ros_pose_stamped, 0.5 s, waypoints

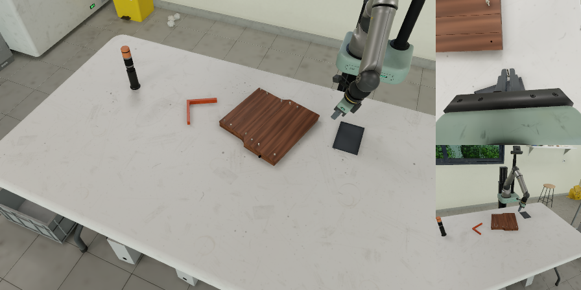R 554 -22 817, -7 -30 -95, -97 23 0, 6. Base. Camera 1635 2 1849, -56 -29 -77, -42 91 -3
pose: {position: {x: 0.5538, y: -0.0217, z: 0.8169}, orientation: {x: 0.611, y: -0.776, z: 0.096, w: 0.123}}
gripper: {position: 0.0058}
base: {forward: 0.0000, left: 0.0000, turn_left: 0.000}

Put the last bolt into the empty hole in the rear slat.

pose: {position: {x: 0.5597, y: -0.0701, z: 0.8282}, orientation: {x: 0.614, y: -0.786, z: -0.045, w: -0.057}}
gripper: {position: 0.0000}
